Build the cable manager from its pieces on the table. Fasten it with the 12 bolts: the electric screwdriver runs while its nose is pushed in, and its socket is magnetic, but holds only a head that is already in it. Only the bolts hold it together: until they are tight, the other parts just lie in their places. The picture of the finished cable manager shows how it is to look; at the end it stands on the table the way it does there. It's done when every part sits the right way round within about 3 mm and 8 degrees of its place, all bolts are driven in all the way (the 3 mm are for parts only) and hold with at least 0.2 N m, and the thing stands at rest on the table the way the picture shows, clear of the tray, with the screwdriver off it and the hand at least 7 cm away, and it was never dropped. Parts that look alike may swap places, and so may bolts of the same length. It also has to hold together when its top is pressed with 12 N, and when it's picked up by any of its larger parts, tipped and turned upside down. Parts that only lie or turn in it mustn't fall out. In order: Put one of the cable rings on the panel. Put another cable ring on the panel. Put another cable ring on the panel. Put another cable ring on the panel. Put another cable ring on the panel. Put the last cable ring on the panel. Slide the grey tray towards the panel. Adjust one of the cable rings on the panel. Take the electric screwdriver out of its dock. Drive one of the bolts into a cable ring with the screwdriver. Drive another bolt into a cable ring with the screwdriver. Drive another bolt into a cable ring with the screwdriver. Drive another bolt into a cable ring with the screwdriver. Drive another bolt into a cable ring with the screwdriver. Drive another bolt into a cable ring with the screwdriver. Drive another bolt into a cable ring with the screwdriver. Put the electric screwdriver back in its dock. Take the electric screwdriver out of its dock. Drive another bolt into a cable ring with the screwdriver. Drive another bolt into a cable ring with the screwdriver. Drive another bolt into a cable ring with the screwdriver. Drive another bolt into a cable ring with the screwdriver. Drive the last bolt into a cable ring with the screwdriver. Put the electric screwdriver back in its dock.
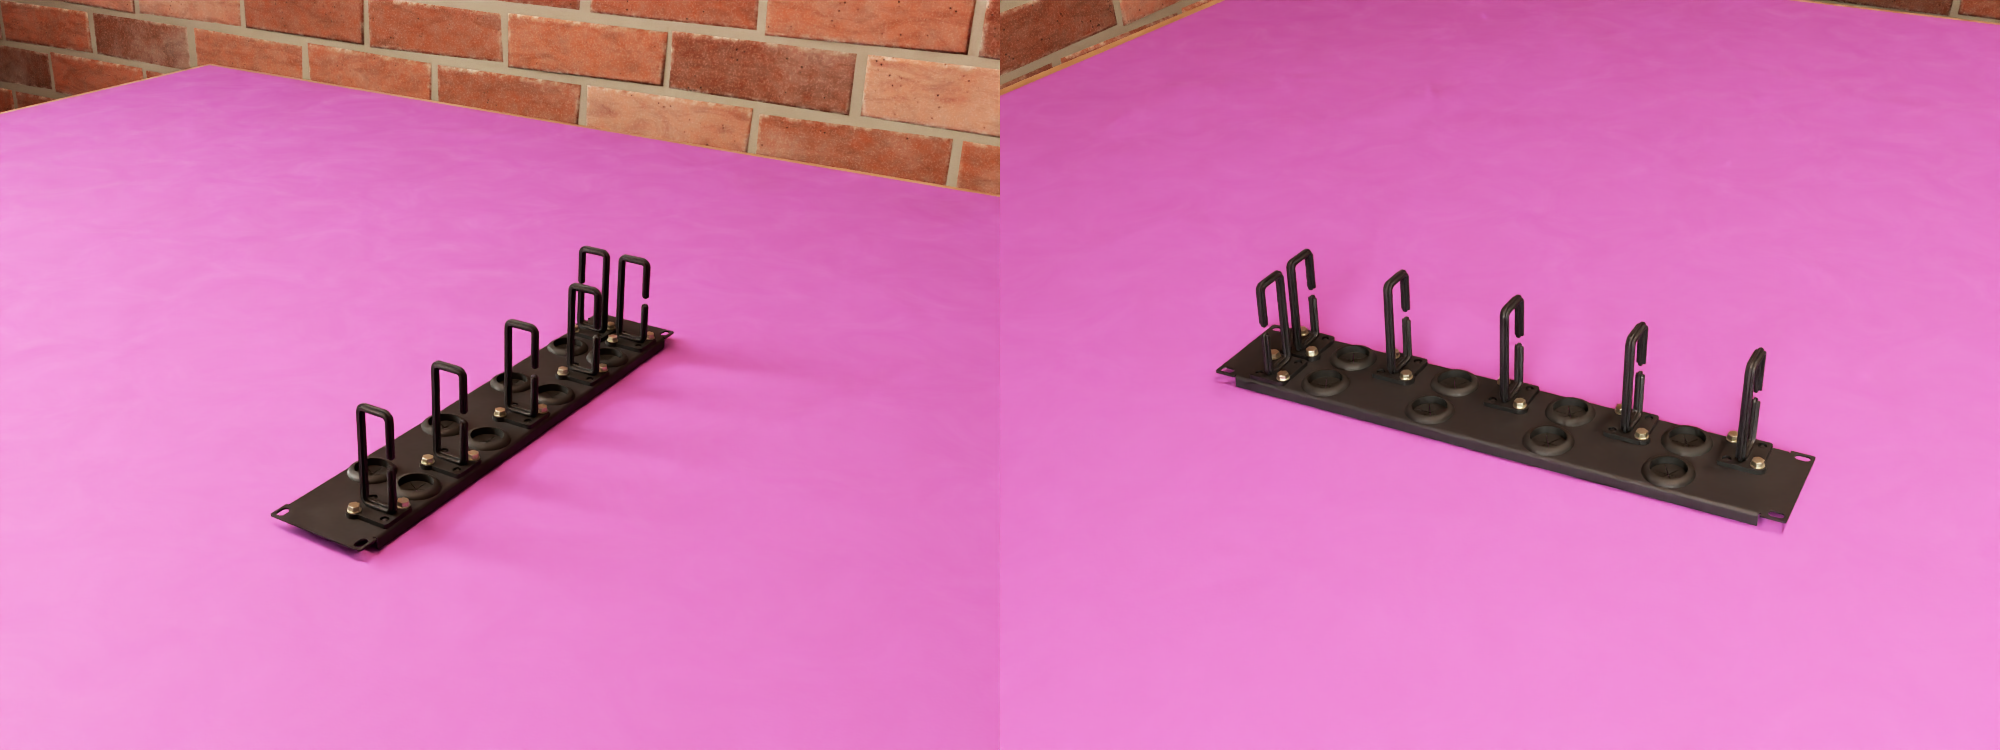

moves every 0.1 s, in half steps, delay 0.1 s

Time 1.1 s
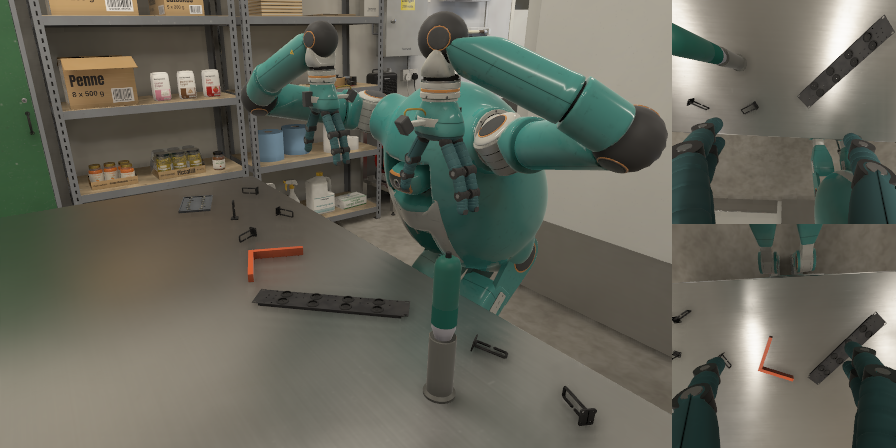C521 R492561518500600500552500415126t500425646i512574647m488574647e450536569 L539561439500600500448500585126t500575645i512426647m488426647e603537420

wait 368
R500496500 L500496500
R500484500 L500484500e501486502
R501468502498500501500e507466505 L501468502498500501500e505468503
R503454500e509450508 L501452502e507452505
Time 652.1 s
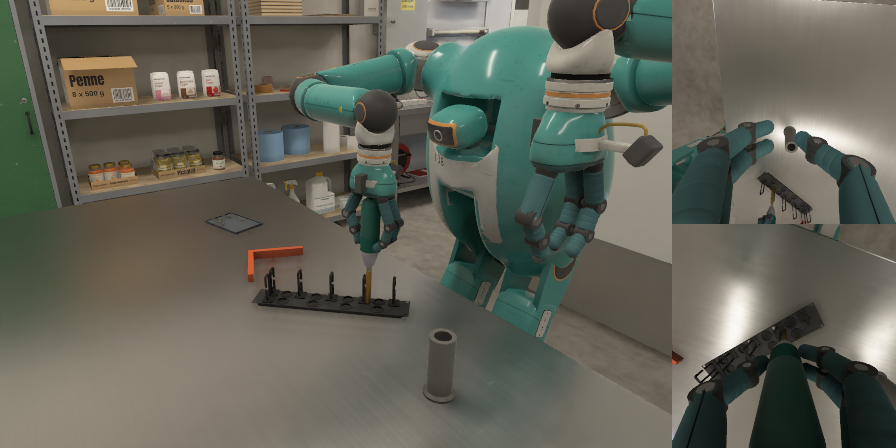C521 R514589458496600500578503438031t500475645i512523646m488524646e485532525 L559556372500600500415500448022t500520645i512481647m488482646e632507386

hold
hold
hold
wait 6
Rt500505499i500498500m500497500
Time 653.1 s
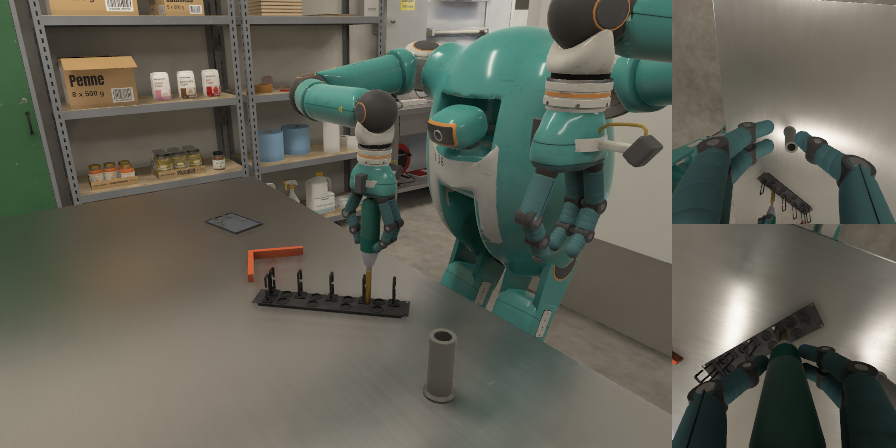C521 R514589458496600500578504438030t500476645i512523646m488524646e485532525 L559556372500600500415500448022t500520645i512481647m488482646e632507386

Rt500514496i500491498m500490498
Rt500523491i500483495m500482495
Rt500527487i500480493m500478492
R502504499t500519492i500486495m500485495
Rt500505499i500496499m500496499
Rt500498500i500502500m500501500
Rt500497500i500503500m500503500
Rt500497500i500503500m500503500
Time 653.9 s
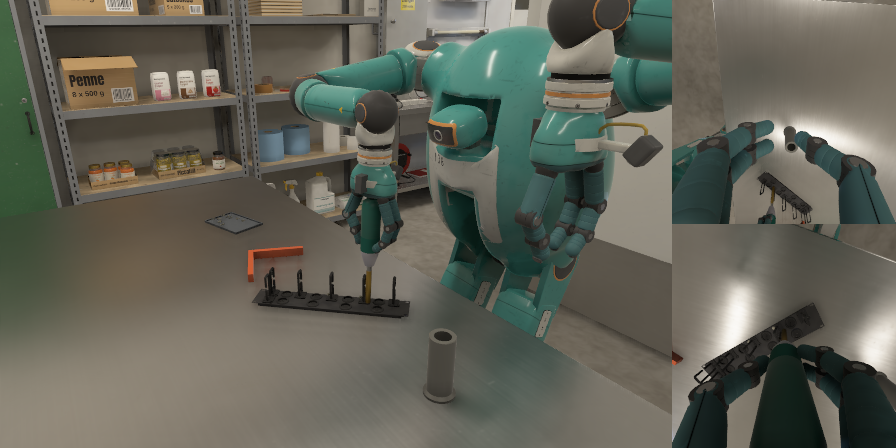C521 R514590458496600500578504438029t500476645i512522646m488523646e485532525 L559556372500600500415500448022t500520645i512481647m488482646e632507386

hold
Ri500501500
R499502498t500499500
R500500497498500501500i500501500
R500500497
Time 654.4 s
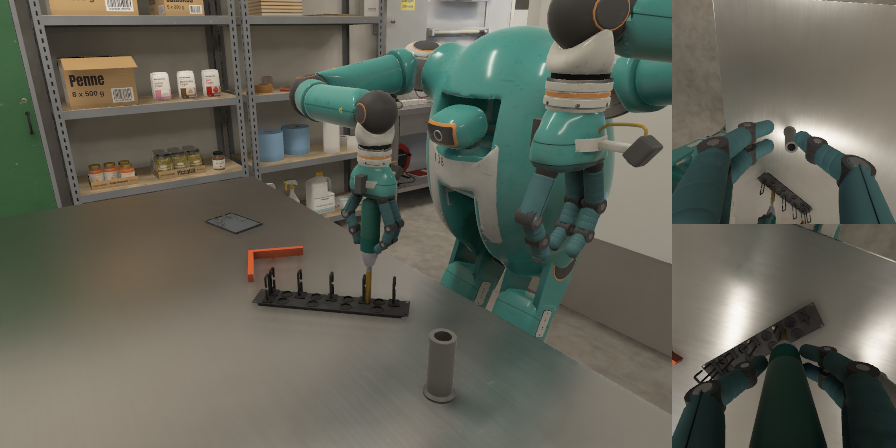C521 R514590457496600500578504438035t500473645i512525646m488526646e485532525 L559556372500600500415500448022t500520645i512481647m488482646e632507386

Ri500501501
hold
Rt500504500i500496500m500495500
Ri500495500
R500502500t500504500i500495500
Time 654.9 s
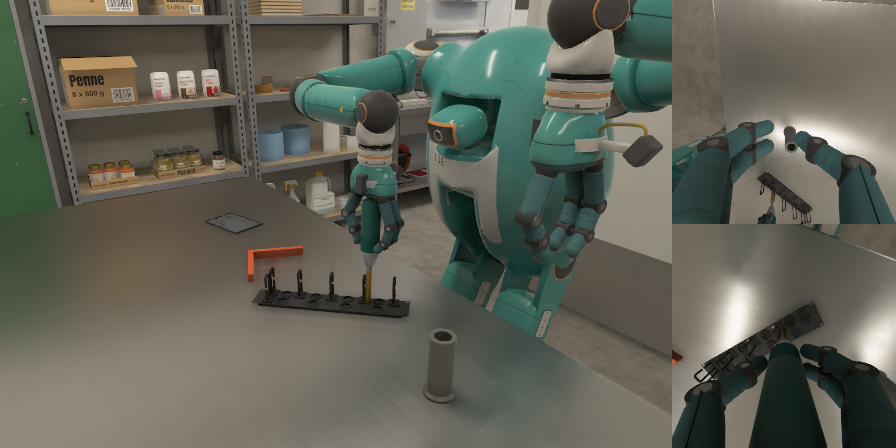C521 R514590457495600500578504438031t500475645i512524646m488523647e485532525 L559556372500600500415500448022t500520645i512481647m488482646e632507386

Rt500499500i500495500m500501500
Rt500507498i500495499m500495499
Rt500518494i500488496m500486496
Rt500528488i500481492m500479492
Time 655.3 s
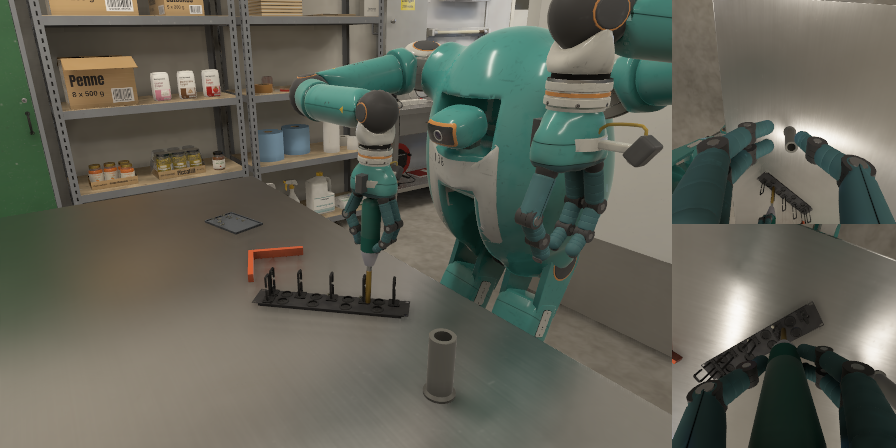C521 R514590457495600500578503438029t500476645i512522647m488523647e485532525 L559556372500600500415500448022t500520645i512481647m488482646e632507386

Rt500528488i500479492m500479492
Rt500528487i500478491m500478491
Rm500478492
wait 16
R500502500
R500506500
R498508501
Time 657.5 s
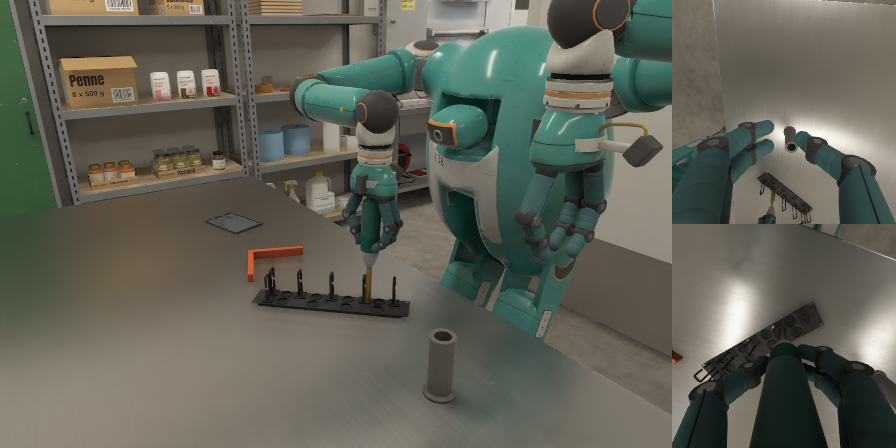C521 R514590457495600500578504438027t500478645i512521646m488521646e485532525 L559556372500600500415500448022t500520645i512481647m488482646e632507386

R498510501
hold
R497508500
hold
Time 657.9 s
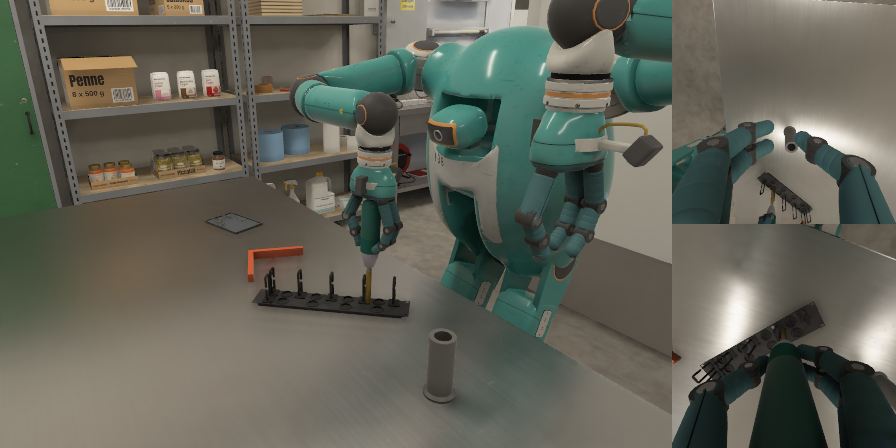C521 R514591457495600500578503438026t500478645i512521646m488521646e485532525 L559556372500600500415500448022t500520645i512481647m488482646e632507386

hold
hold
hold
hold
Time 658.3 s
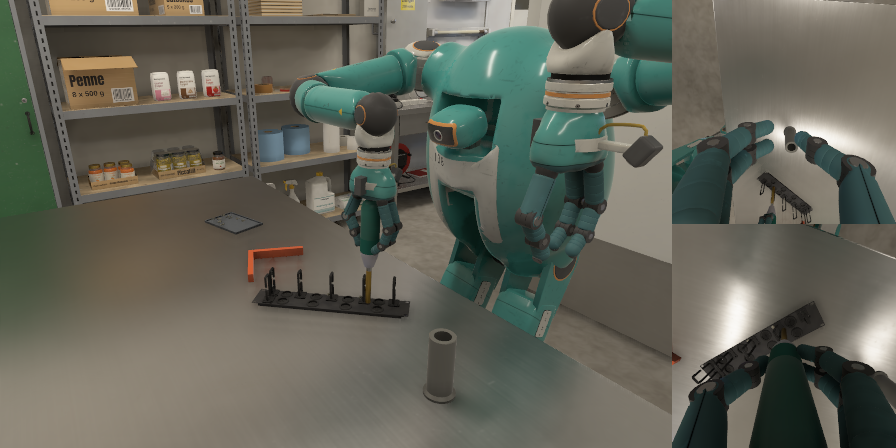C521 R514591457496600500578503438026t500478645i512521646m488521646e485532525 L559556372500600500415500448022t500520645i512481647m488482646e632507386

hold
hold
R500506500
R501502502
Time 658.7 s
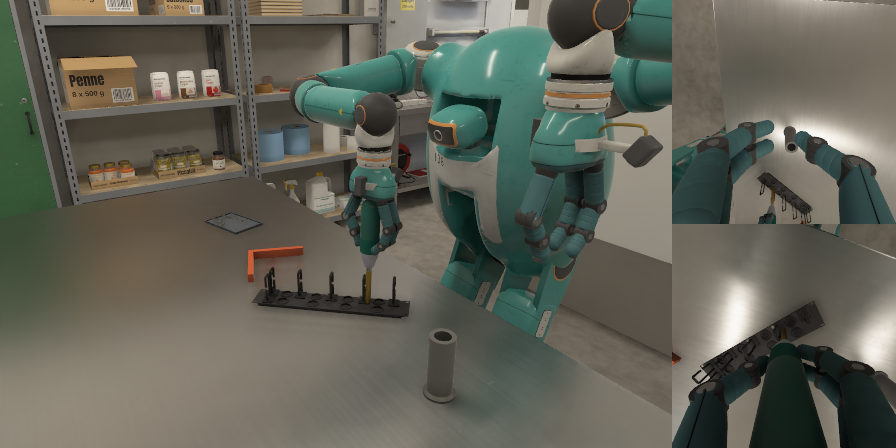C521 R514591457496600500578503438026t500478645i512521646m488521646e485532525 L559556372500600500415500448022t500520645i512481647m488482646e632507386

R503500500500500503500
R506496498499500506500
R512496495500500510500
R522500495504500517500
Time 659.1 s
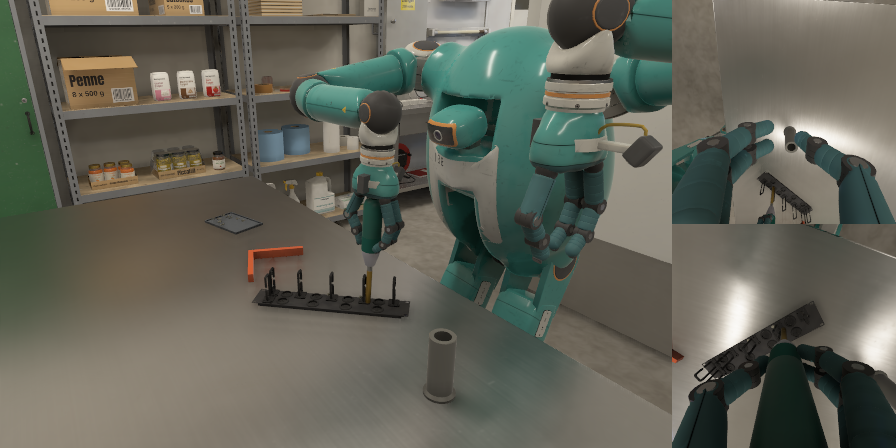C521 R515590457493600500578505438026t500477645i512521646m488521646e486532525 L559556372500600500415500448022t500520645i512481647m488482646e632507386

R529504494506500523500
R533506493506500526500
R533508493504500527500
R532510495504500527500e540482451
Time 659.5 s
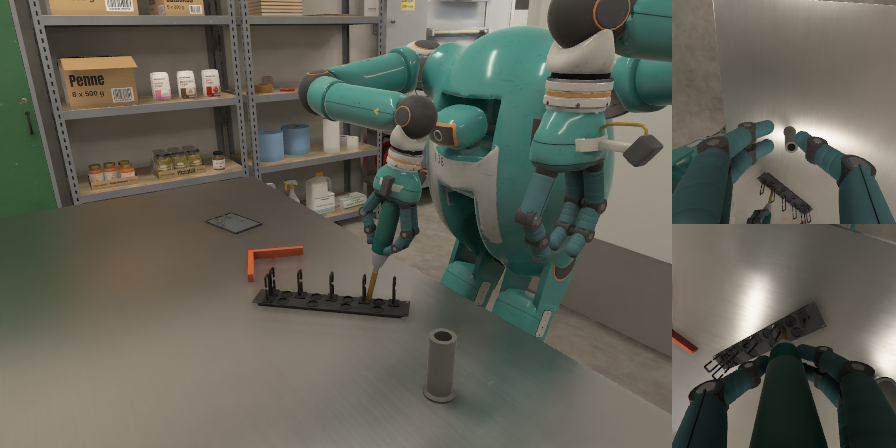C521 R521590456475597503576521438026t500478645i512521646m488521646e491529516 L559556372500600500415500448022t500520645i512481647m488482646e632507386

R527508496505500522500e538474455
R520506496503500516500e530474465
R513502497502500509500
R509496498501500504500
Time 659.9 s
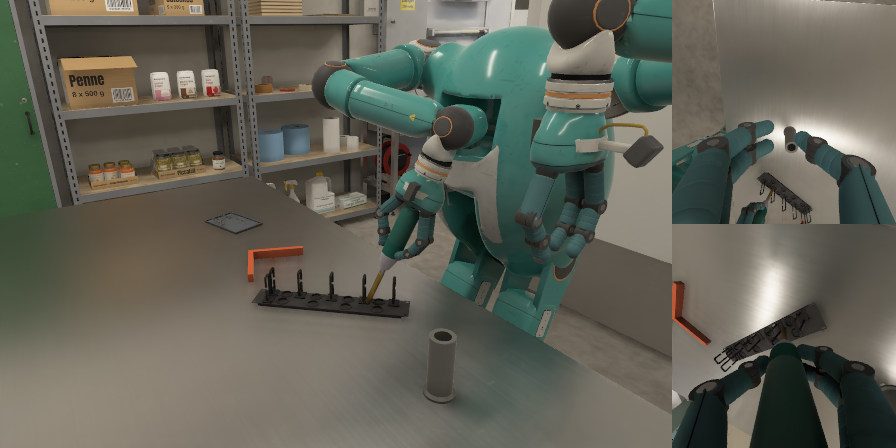C521 R526592455461592506572534439026t500478645i512521646m488521646e499525507 L559556372500600500415500448022t500520645i512481647m488482646e632507386

R509490498
R513488497
R515490496
R512494495
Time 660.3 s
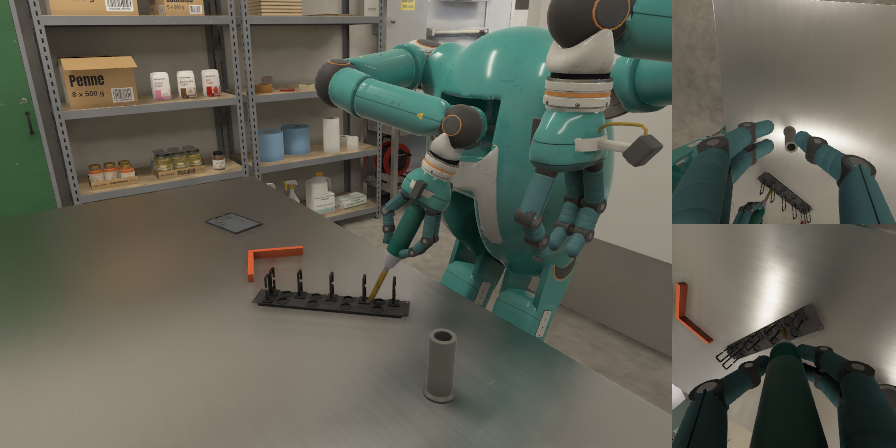C521 R528590454460592506571535439026t500478645i512521646m488521646e501524505 L559555372500600500415500448022t500520645i512481647m488482646e632507386

R506498498
hold
hold
hold
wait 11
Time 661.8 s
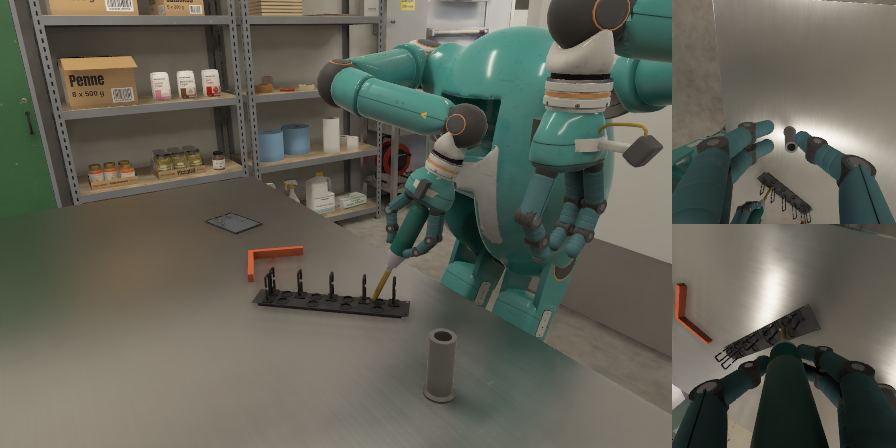C521 R529590454460592506571535439026t500478645i512521646m488521646e502524504 L559556372500600500415500448022t500520645i512481647m488482646e632507386

hold
hold
hold
hold
hold
Rt500527488
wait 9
R500494500500500497500
R497488503501500494500
R487476503498500488500
R478462502495500481500
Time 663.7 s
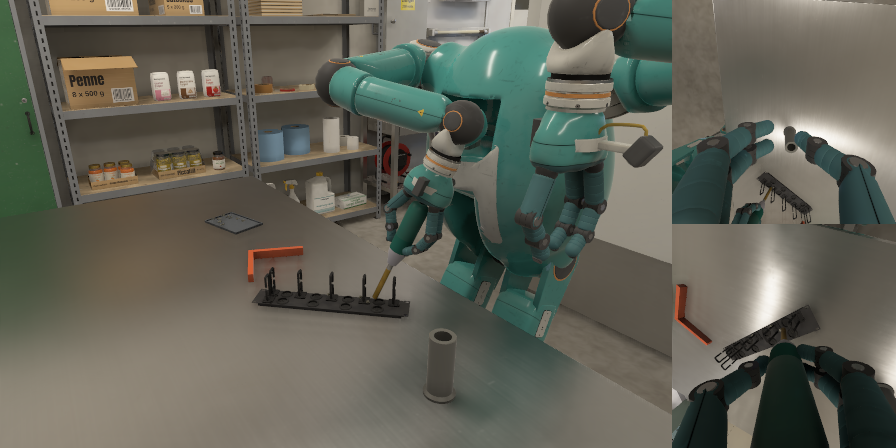C521 R528588454464593506573532439026t500478645i512521646m488521646e499523506 L559556372500600500415500448022t500520645i512481647m488482646e632507386

R471444503492500475500
R464428504494500471500
R458416506496500473500e458466553
R460416512495500478500
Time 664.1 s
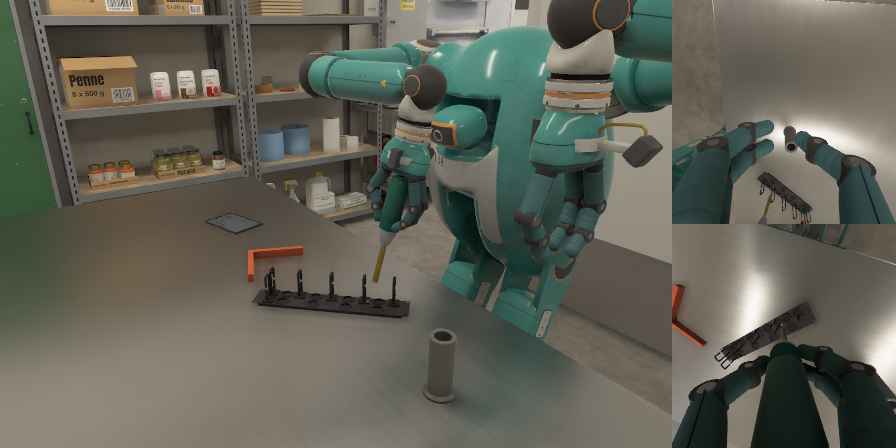C521 R521574455484599502577514438026t500478645i512521646m488521646e490518517 L559556372500600500415500448022t500520645i512481647m488482646e632507386

R464426522496500485500
R463440533498500488500
R459466539497500490500
R455496537495500488500
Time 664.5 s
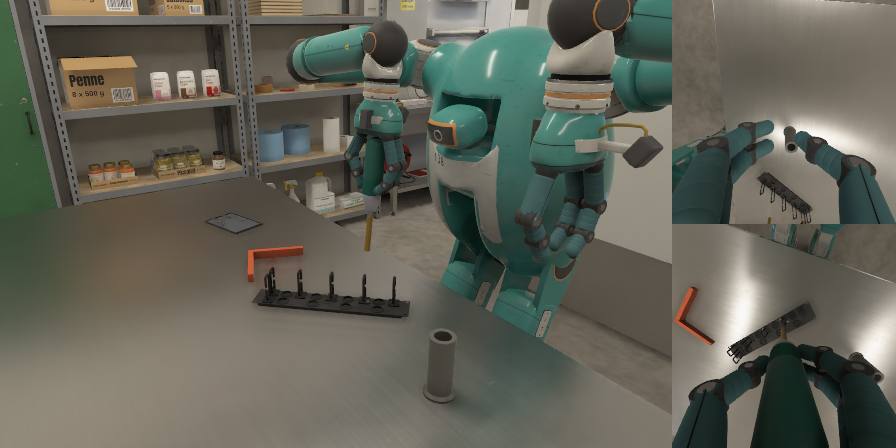C521 R514562460492600499578505438026t500478645i512521646m488521646e485514525 L559556372500600500415500448022t500520645i512481647m488482646e632507386

R459526529497500487500
R465548514495500488500
R473560502497500490500
R482564497
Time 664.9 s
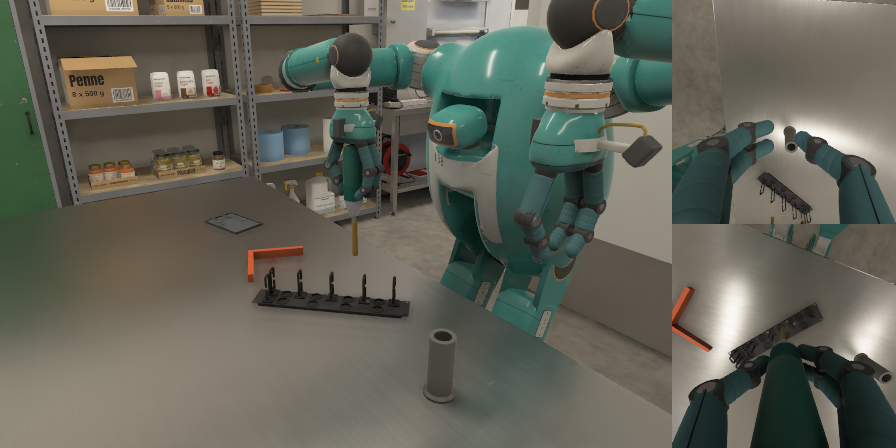C521 R506569465502600496578496438026t500478645i512521646m488521646e479519536 L559556372500600500415500448022t500520645i512481647m488482646e632507386

R493560495499500498500
R506556495e503526500
R509546495
R509534498
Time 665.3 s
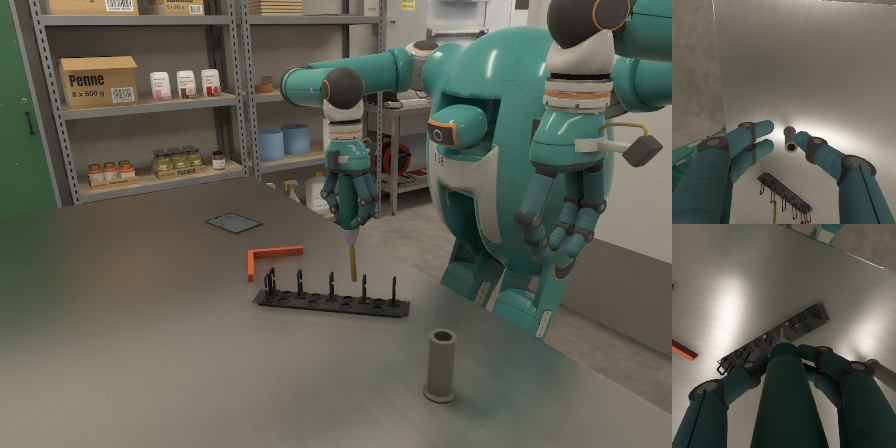C521 R505583464503600495578494438026t500478645i512521646m488521646e479528537 L559555372500600500415500448022t500520645i512481647m488482646e632507386

R507522499
hold
R503502500
hold
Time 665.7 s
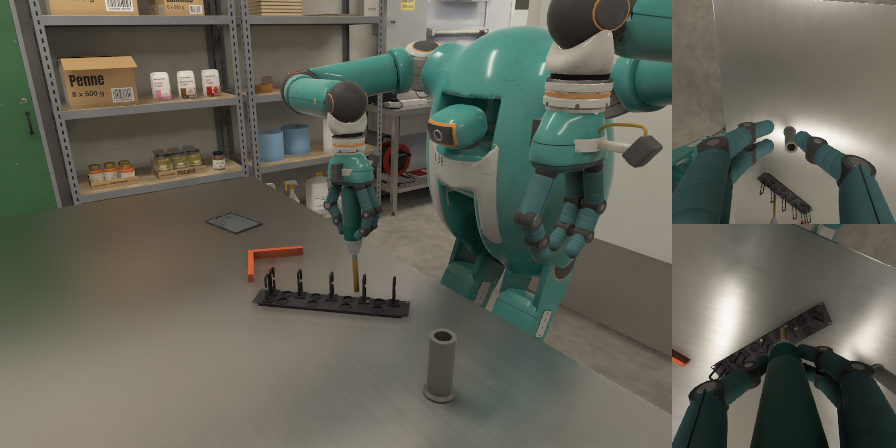C521 R506586464503600495578494438026t500478645i512521646m488521646e480530537 L559556372500600500415500448022t500520645i512481647m488482646e632507386

R500498500
hold
hold
hold
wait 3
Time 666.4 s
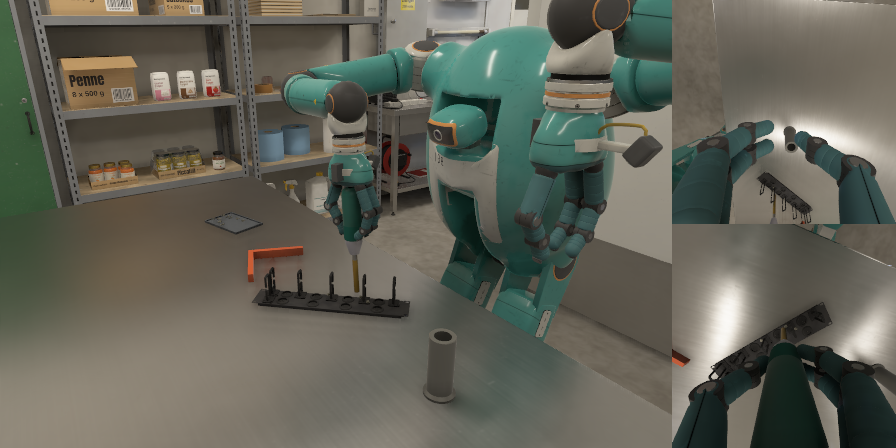C521 R506586464503600495578494438026t500478645i512521646m488521646e480530537 L559556372500600500415500448022t500520645i512481647m488482646e632507386

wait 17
R503500500
R506502498
R510506500
R511506501501500502500
R510506500
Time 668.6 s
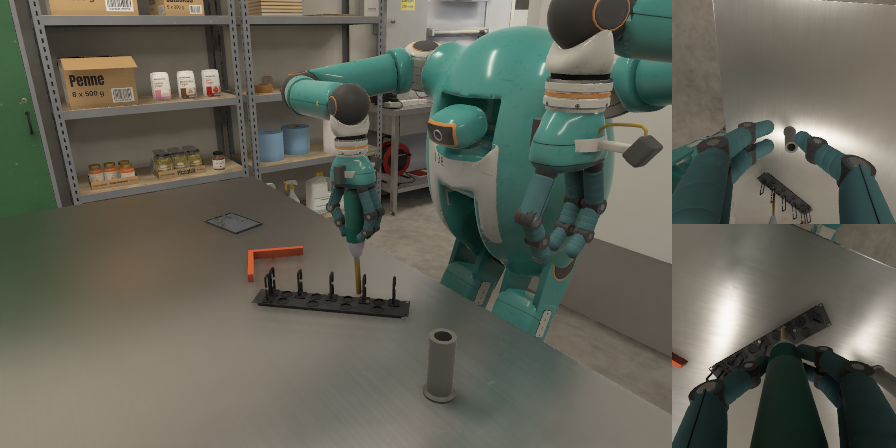C521 R508588464503600495578495438026t500478645i512521646m488521646e480531537 L559556372500600500415500448022t500520645i512481647m488482646e632507386

hold
R502502499
R497506500
R497508500
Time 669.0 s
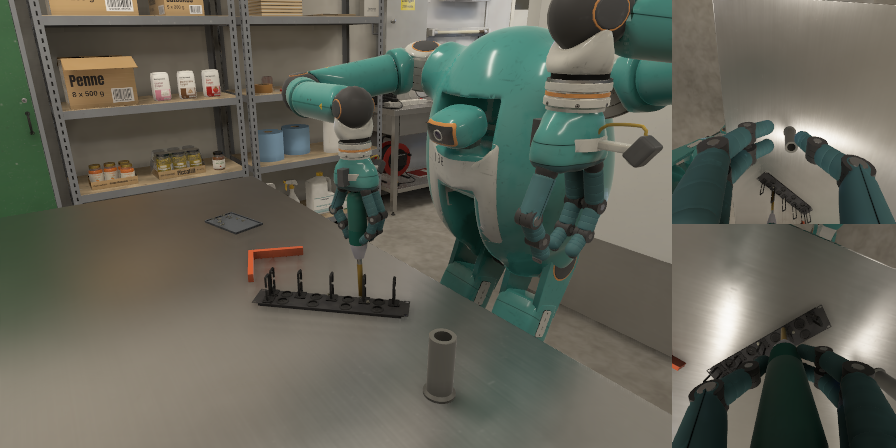C521 R509589463503600496578495438026t500478645i512521646m488521646e480531536 L559556372500600500415500448022t500520645i512481647m488482646e632507386

R498510501
R500514500
R501516502
R501516502
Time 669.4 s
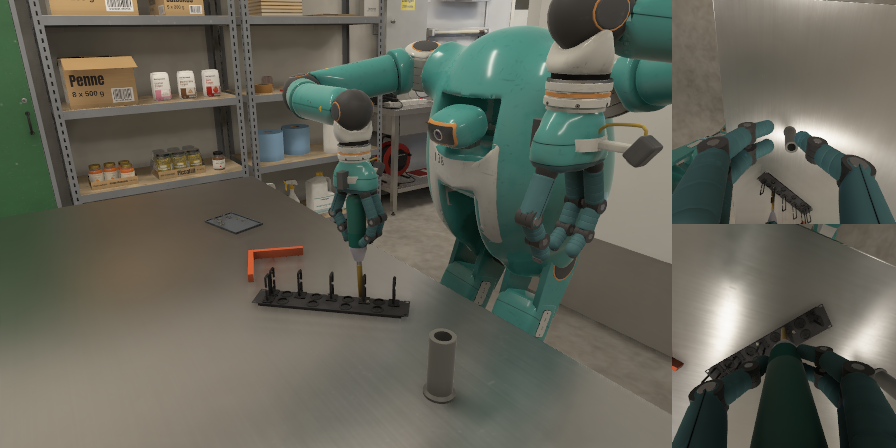C521 R508590463503600495578495438026t500478645i512521646m488521646e480532536 L559556372500600500415500448022t500520645i512481647m488482646e632507386

R503516503
hold
R504514502500500500500i500479492
hold
